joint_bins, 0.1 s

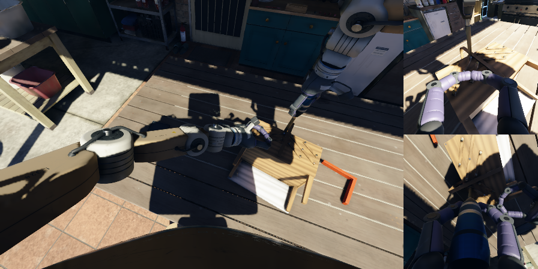R joints 114 28 -130 78 -65 26 19, 474 -322 277, 1 1 -100, -50 87 0, 22, tips 0 -20 145, 0 19 146. L joints 56 -13 -97 49 -2 0 152, 440 -240 190, 32 -87 -38, -94 -34 0, 0, tips 0 6 129, 0 -5 130. Torso joints 593. Base. Head 0 55. Camera 90 -3 692, 57 0 -82, 0 -100 0

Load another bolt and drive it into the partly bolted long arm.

127 128 128 128 128 128 128 15 128 128 128 128 128 128 128 128 128 128 128 128 128 0 128 128 128 128 128 128 128 128 128 128 128 128
